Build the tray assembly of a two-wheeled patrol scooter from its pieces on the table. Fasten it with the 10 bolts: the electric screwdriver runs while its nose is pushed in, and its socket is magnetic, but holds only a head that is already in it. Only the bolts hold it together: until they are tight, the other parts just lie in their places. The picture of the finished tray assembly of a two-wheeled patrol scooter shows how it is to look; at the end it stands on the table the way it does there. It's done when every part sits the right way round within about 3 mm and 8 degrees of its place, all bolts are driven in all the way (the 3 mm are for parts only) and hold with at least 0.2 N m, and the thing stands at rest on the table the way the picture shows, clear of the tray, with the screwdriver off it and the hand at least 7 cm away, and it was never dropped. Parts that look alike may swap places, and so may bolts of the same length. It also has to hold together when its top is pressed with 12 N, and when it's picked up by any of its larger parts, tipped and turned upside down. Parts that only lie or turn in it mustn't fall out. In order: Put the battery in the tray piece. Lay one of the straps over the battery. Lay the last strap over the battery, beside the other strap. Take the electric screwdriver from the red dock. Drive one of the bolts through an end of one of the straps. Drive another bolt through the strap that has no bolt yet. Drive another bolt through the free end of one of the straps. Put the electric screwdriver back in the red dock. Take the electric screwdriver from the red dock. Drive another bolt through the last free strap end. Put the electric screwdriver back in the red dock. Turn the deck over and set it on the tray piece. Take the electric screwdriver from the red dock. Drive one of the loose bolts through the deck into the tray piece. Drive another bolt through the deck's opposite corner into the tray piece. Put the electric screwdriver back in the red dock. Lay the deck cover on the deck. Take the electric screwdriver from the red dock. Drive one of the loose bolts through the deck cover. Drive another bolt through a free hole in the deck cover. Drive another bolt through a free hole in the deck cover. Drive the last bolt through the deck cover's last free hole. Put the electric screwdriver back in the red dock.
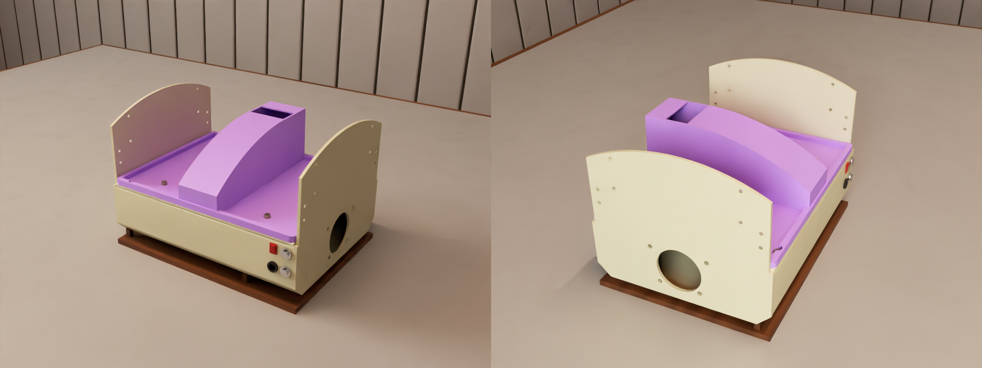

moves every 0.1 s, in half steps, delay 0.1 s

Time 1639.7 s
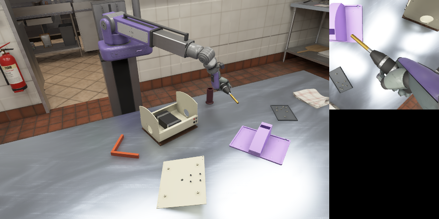C532 R587636521591539516462592491000t536565602i519532576m506529574r491526568l480529564e533587534

R555478452533538480500
R542480461526530485500i500498475
R528484471518520490500m500500498
R513488483510512492500l503500496
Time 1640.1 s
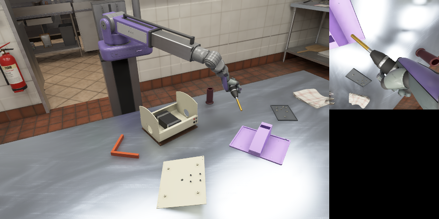C532 R598632511597525500475595520000t536565602i519532576m506529574r491526568l480529563e538588526

Rr501503485
Rm499500498
Rl503501497
R498496501497500503500
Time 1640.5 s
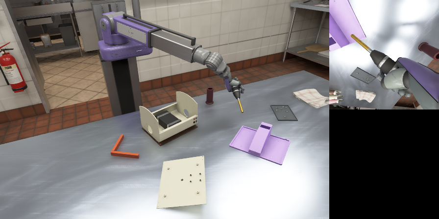C532 R599631510597523497478595524000t536565602i519532576m505529574r492526568l480528563e538588525

hold
Rl504501497
Ri499499475r500503485
hold
Rl503501497
Rm501500499
hold
Rl503501498 B500502500
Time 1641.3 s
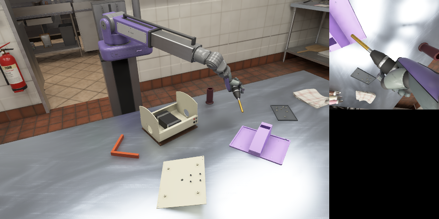C532 R599631510597524497478595523000t536565602i519532576m506529574r492526568l480528564e538588525

Ri500498475r499503485 B502510500
B504521500
B506532500
B507541500
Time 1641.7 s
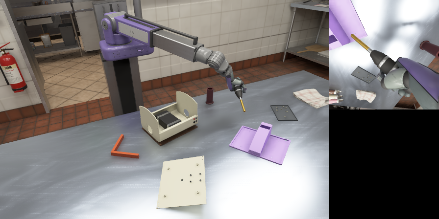C532 R603631510597523497478595523000t536565602i519532576m506529574r491526568l480528564e543588526

B508549501
Rm499500498 B510555501
B511560500
Rr500503485l504501498 B511563500
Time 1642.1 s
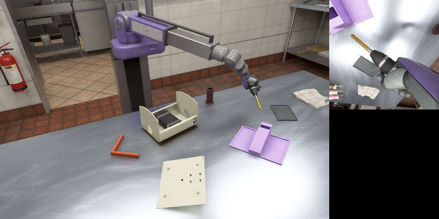C532 R625631514597524497478595523000t536565602i519532576m506529574r491526568l480528564e564588530

B511565501
B511563501
Ri501498475 B511561500
Rl505501498 B510555500
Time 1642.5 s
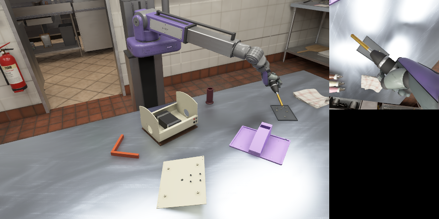C532 R653631519597524497477595523000t536565602i519532576m505529574r492526568l480528564e592588535

Rm501500499 B509548500
B507540500
B505531501
Ri500499475 B504521501
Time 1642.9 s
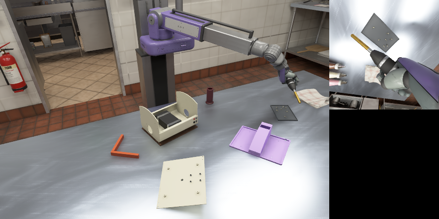C532 R676631523597524497477595523000t536565602i520532576m506529574r492526568l481528564e617588539

Rl504502498 B502510500
Rm500500498
hold
hold
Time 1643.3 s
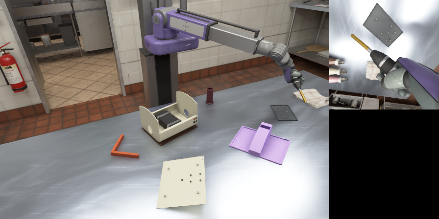C532 R680631524597524498478595523000t536565602i519532576m506529574r492526568l481529564e619588540

hold
Rm499500498
Ri499499475
hold
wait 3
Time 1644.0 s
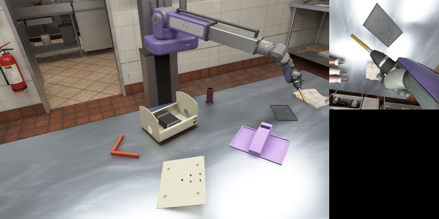C532 R680631524597524498477595523000t536565602i519532576m506529574r492526568l481529564e619588540

hold
Ri500498475
Rm501500498
hold
Rl504502498
R495506497
R492522494
R491526492500502500500
hold
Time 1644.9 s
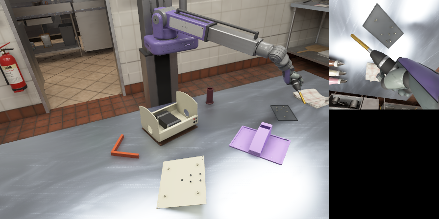C532 R679635523597524497478595523000t536565602i519532576m506529574r492526568l481529565e619592539

hold
hold
Ri500498476
Rm499499498
hold
hold
hold
hold
hold
hold
Rm501500499
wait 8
Rm499500498
hold
hold
hold
Ri501498475
Rm500501498
hold
Rl504501497
Rm501500498
